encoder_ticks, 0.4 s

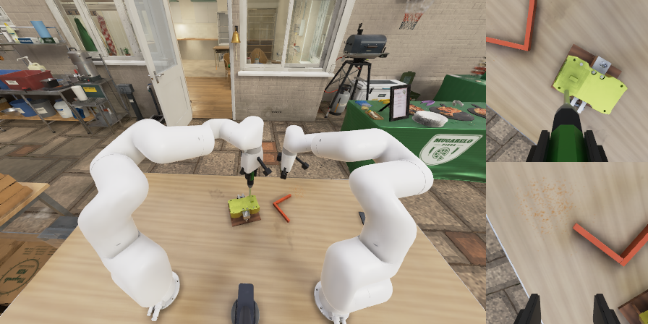R joints 14 17 0 106 0 58 125, 584 -200 169, 0 -1 -100, -94 35 0, 50. L joints 25 10 17 99 -3 71 -93, 467 -7 267, 1 0 -100, -71 70 -1, 32. Camera -76 4 816, 75 4 -66, 5 -100 0
2210,2236,2044,3253,2050,2702,3465,50,2330,2159,2236,3176,2009,2855,994,32

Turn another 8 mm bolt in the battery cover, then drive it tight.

2210,2236,2044,3253,2050,2702,3465,50,2330,2163,2235,3188,2007,2842,995,22
